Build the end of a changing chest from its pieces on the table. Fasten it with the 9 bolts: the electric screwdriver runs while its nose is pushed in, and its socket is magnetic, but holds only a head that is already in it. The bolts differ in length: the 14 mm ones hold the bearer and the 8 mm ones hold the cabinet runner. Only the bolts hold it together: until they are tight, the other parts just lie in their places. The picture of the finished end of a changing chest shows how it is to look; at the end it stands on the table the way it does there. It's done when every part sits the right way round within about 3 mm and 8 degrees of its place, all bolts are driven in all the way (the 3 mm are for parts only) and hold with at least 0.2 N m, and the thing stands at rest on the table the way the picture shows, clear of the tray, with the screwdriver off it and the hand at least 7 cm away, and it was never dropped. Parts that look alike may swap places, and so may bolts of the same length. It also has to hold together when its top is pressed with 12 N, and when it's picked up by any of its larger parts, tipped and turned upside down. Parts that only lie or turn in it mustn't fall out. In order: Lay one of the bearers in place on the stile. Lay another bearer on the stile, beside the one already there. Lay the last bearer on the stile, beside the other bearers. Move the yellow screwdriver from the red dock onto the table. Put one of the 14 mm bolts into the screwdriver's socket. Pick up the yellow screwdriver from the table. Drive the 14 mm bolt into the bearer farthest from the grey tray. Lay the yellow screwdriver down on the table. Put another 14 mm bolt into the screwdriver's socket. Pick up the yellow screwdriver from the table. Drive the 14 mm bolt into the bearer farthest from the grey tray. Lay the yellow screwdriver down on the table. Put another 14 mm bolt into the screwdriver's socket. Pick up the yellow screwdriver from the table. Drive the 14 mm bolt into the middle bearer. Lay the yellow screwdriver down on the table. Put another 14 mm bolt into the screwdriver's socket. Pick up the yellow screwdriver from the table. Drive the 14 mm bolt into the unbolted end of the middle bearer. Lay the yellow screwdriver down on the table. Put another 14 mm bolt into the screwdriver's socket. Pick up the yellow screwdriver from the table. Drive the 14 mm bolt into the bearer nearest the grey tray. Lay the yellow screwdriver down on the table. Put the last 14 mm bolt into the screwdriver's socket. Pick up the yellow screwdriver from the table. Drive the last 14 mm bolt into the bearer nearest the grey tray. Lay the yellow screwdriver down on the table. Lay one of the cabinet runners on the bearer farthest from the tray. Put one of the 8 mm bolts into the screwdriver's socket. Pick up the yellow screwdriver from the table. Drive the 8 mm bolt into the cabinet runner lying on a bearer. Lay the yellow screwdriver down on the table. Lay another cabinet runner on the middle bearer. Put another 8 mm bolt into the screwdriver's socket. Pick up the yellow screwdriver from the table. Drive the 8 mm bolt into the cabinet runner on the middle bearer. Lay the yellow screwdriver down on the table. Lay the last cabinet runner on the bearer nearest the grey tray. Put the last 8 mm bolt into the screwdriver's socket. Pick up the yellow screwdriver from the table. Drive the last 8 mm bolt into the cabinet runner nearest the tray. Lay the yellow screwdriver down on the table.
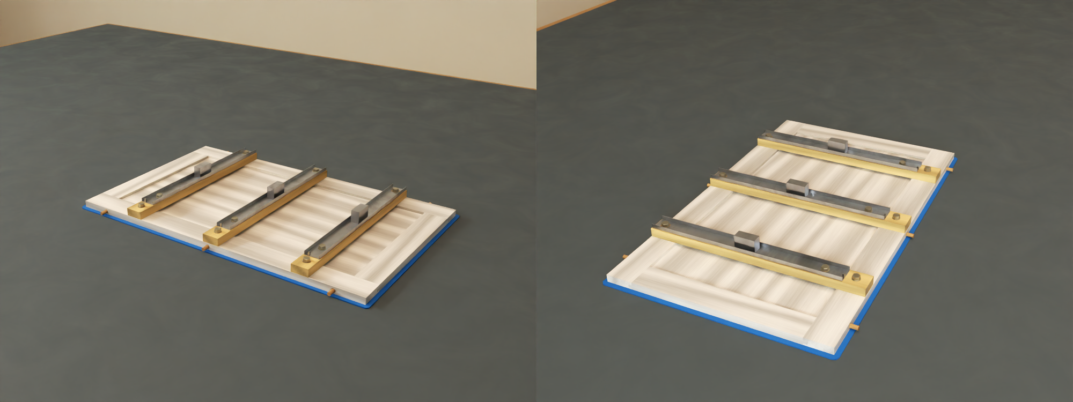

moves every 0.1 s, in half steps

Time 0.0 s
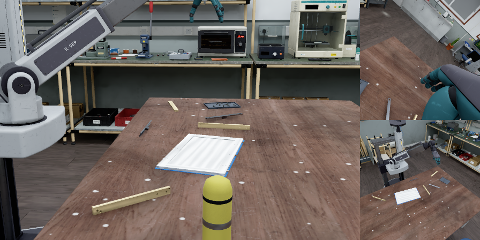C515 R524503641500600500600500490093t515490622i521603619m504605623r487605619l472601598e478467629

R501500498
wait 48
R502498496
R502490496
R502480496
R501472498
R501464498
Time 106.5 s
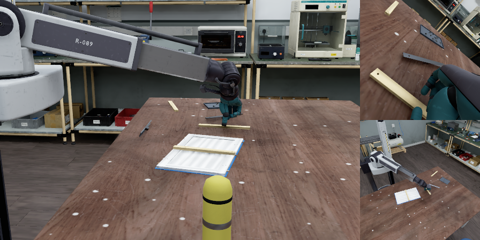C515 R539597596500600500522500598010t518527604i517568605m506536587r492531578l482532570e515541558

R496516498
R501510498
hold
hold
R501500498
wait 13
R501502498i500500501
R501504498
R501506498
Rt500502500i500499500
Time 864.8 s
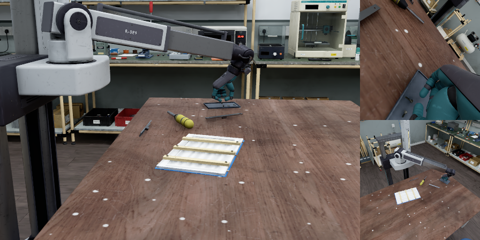C515 R547594680510599512402512484000t518534604i519562605m506536587r491532578l481533570e548537667

R503524486
R500518491
R500510496
R501506498
hold
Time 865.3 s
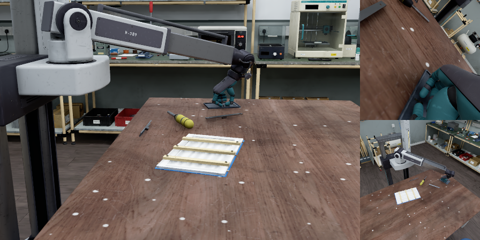C515 R547599677510599512402512483000t518534604i519561604m506536587r491532578l481533570e548540666

hold
hold
hold
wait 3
Ri499501501
R501504498
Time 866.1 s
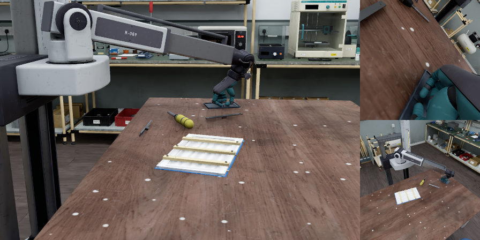C515 R547599677510599512402512483000t518534604i519561604m506536587r491532578l481533570e548540666

Rt500502500i500499500
Rt500502499i500498500r500499499l501500500
Rt500505498i501496499m500499496r500499496l501499497
Rt500506497i501495498m500498496l502499496
Rt500506498i501495498m500498496r500499496
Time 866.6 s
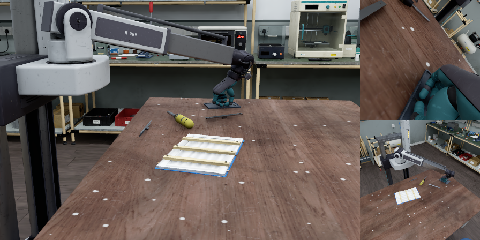C515 R547600677510599512402512483000t518538602i519557603m507535584r492531576l482532568e548541666

Rt500505498m500498496r500499496l502500496
R501500498t500502500m500498496r500499496l502499496
R501502498t500503499i500497499m500499496r500499496l501499496
R501504498t501504499m500499496r500499496l501499496
R501504498i501496499m500499496r500499496l501499496
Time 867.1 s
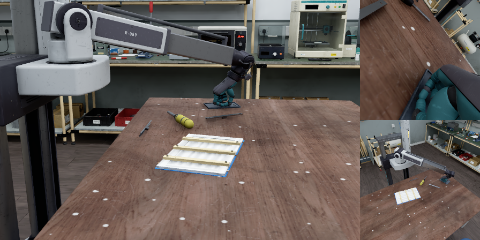C515 R547600677510599512402512483000t518542602i520554601m507533578r492530571l483530562e548541666

Rt501504498m500499496r500499496l501500497
Rm500499496r500499496l500500498
Rm500500496r500500496
Rr500500496l500501499
Rt500505498m500500497l500501499
Rm500501498r500500497
hold
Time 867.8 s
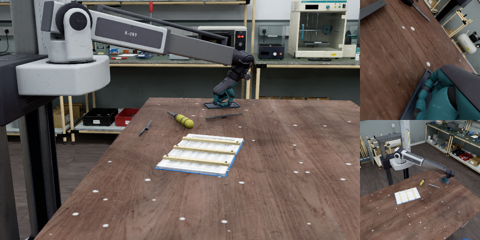C515 R547600677510599512402512483000t518542602i520553602m507532571r492529565l483531557e548541666

Ri500497498
Rm500500499
hold
hold
hold
R500502500
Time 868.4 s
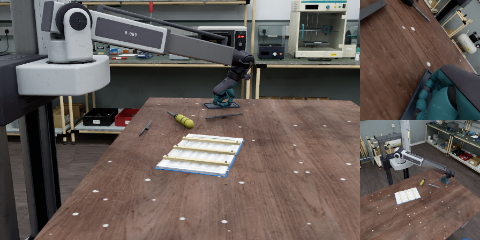C515 R547600677510599512402512483000t517543602i520554602m507532570r492529564l483531557e549541666

R500496500t501503499i500498499
R500488500
R501482498
R501480498
R501480498t500502499m500500501l501500501
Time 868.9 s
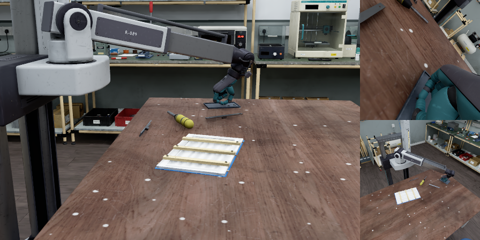C515 R547597677510599512402512483000t518543602i520554602m507532570r492529564l483531557e548538666

R501480498i500498499
hold
Rm500500501l501500502
hold
Rm500500501r499501499
Rm500500501
hold
Rm500500501r500500499
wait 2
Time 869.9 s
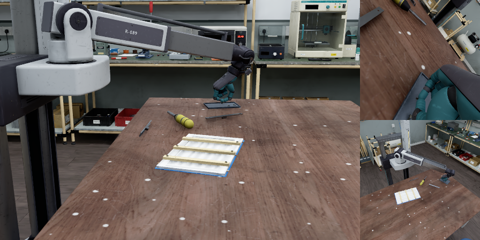C515 R547595677510599512402512483000t518543602i520554602m507532572r492529565l483531558e548536666

R501498498
R501494498
R501486498
R501474498
R501462498
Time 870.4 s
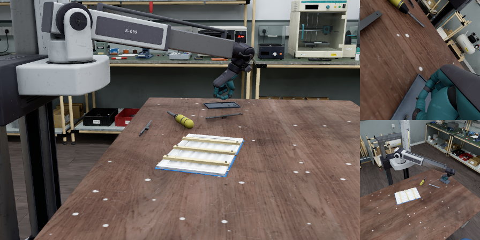C515 R547591677510599512402512483000t518543602i520554602m507532572r492529565l483531558e548534666

R501456498
R501452498
R501454498
R501456498
R501464498
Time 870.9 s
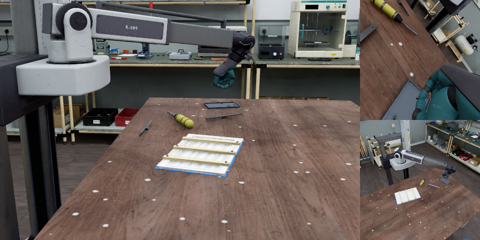C515 R547579677510599512402512483000t518543602i520554602m507532572r492529565l483531558e548523665

R501476498
R503488499
R503496499
R501498498
hold
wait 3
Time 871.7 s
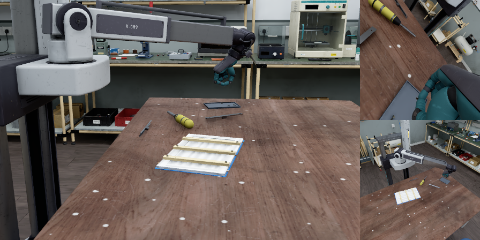C515 R547576677510599512402512483000t518543602i520554602m507532572r492529565l483531558e548520665

R501500498 B499500500
B490500500
B475500500
R494496499501500498500 B461501500
R494494499 B454501500
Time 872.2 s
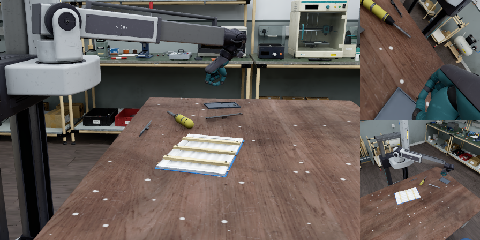C515 R535577679510599512402512483000t518543602i520554602m507532572r492529565l483531558e538520666

B454501500
B463500500
B478500500
B487500500
B482500500
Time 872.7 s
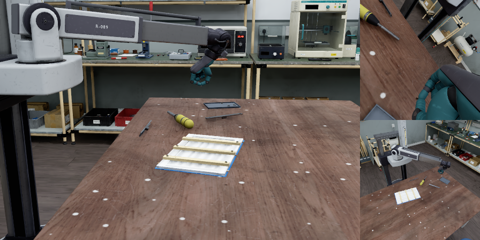C515 R521577680510599512402512483000t518543602i520554602m507532572r492529565l483531558e523521668

Rt500503498 B468500500
B456501500
B453501500
B458500500
B470500500
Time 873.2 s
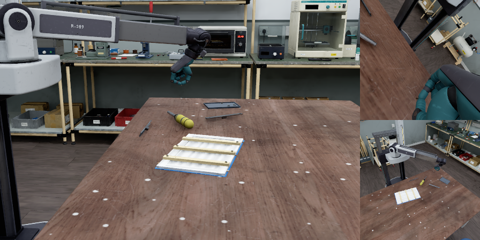C515 R498576682511599512402513483000t518543602i520554602m507532572r492529565l483531558e501520670

B485500500
B487500500
B476500500
B461501500
B453501500
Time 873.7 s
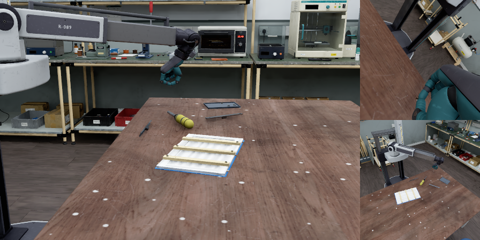C515 R485577684510599512402512483000t518543602i520554602m507532572r492529565l483531558e489520671

B454500499
B463500499
B478500500
hold
hold
